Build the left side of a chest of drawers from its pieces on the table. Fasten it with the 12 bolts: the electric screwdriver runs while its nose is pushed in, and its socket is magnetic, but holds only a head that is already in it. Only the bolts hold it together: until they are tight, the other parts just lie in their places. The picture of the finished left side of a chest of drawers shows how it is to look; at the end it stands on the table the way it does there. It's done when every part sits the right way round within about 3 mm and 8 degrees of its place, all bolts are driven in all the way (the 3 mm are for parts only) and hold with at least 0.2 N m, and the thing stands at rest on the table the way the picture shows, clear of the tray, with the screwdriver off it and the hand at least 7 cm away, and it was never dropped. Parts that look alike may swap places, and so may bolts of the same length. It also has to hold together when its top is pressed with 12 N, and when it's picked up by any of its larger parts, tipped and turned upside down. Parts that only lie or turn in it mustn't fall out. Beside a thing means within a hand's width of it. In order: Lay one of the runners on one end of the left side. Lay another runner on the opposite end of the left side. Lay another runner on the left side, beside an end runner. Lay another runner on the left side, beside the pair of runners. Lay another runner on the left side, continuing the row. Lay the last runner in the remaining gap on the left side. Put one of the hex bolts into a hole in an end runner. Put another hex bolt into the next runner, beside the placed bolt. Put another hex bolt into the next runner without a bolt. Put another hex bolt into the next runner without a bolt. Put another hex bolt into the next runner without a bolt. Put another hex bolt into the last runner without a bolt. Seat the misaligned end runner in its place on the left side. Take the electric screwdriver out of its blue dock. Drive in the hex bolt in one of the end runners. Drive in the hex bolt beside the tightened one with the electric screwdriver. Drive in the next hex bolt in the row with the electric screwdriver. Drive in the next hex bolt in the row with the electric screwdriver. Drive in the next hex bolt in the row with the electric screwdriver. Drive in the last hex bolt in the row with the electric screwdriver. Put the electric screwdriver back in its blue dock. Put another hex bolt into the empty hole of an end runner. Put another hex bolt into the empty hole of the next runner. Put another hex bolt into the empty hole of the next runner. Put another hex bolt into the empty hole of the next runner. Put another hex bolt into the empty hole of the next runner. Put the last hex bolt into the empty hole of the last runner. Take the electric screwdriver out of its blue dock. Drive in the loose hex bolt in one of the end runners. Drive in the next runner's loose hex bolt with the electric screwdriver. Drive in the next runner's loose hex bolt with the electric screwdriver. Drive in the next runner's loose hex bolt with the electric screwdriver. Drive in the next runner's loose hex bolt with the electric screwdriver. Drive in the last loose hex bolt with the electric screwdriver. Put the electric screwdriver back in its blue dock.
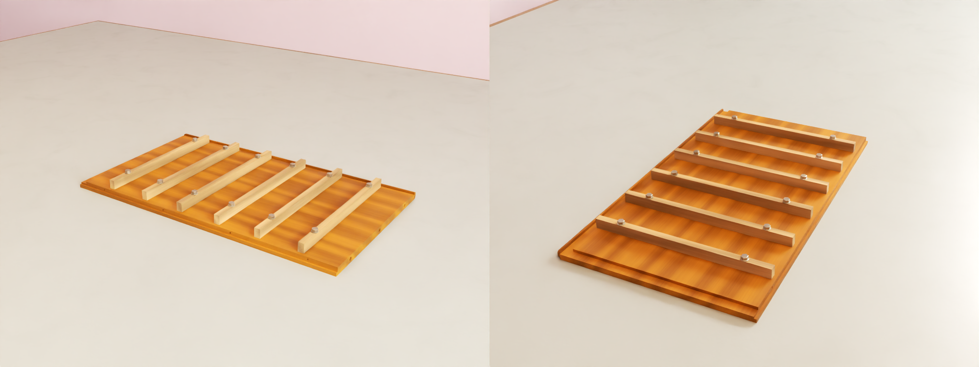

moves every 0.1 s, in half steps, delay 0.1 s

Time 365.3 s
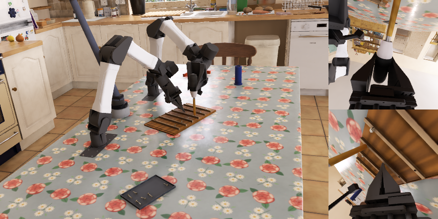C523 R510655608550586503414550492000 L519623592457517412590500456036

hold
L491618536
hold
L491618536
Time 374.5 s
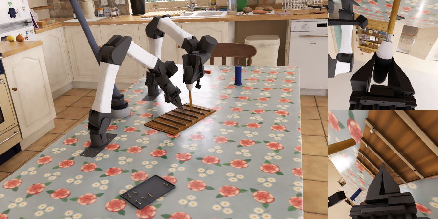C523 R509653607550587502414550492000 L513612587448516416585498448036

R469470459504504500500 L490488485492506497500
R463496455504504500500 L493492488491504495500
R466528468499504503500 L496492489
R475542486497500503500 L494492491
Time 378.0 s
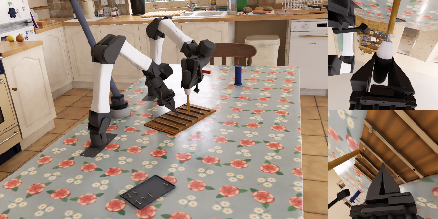C523 R502655600548588501413548493000 L511617585448517416585499447036

L494492490
L494490491
L496490491
L496490491
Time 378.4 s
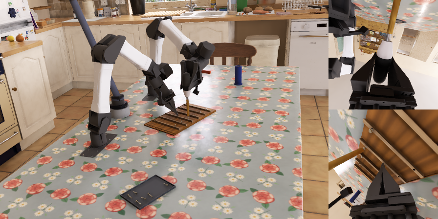C523 R502655600548588501413548493000 L510619585448517417585499447036

L496490491
L497492493494502496500
L500496494495502498500
L498498494497502499500
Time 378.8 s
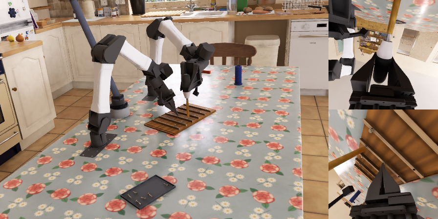C523 R502655600548588501413548493000 L510620585448517416585500447036

L501496491
L505494490497500497500
L506496487
L506500487499500498500
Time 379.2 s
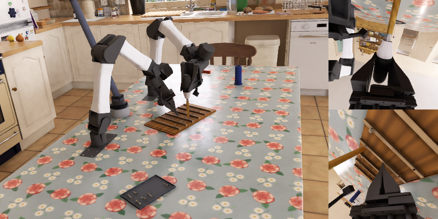C523 R502655600548588501413548493000 L511621584448517416585500447036

hold
hold
hold
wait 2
L504500494499498498500
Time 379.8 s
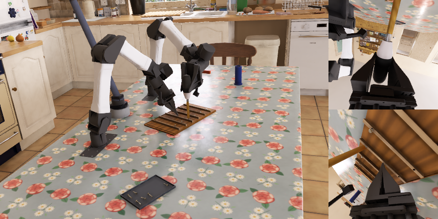C523 R502655600548588501413548493000 L511621584448518416585500447036

L503512503503496503500
L503528512509496505500
L498550516517494510500
L496574523525492514500
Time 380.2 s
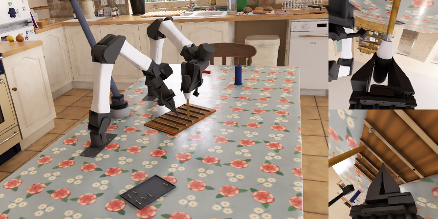C523 R502655600548588501413548493000 L511621584448517416585501448036

L495598530533488519500
L494616535541486522500
L492622535544486524500
L493624537544486525500
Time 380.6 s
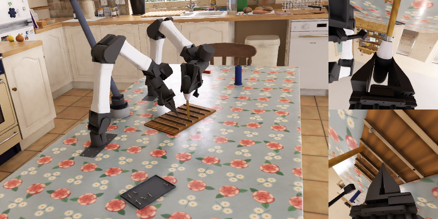C523 R502655600548588501413548493000 L511622584448518416585500447036

L493626537545484527500
hold
hold
hold
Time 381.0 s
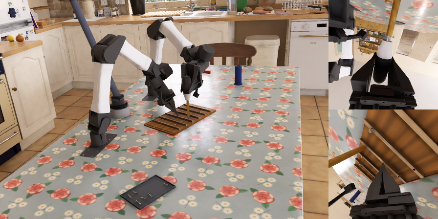C523 R502655600548588501413548493000 L511622584448517416585500448036

L492626535
hold
hold
hold
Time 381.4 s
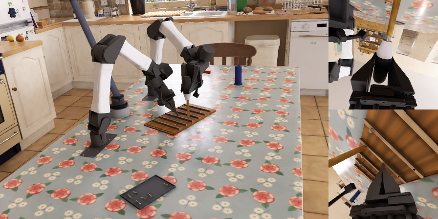C523 R502655600548588501413548493000 L511622584448517416585500448036

L492626535546486525500
hold
hold
L493626537
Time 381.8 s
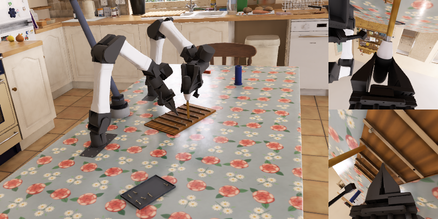C523 R502655600548588501413548493000 L511622584448517416585500448036

hold
hold
hold
hold
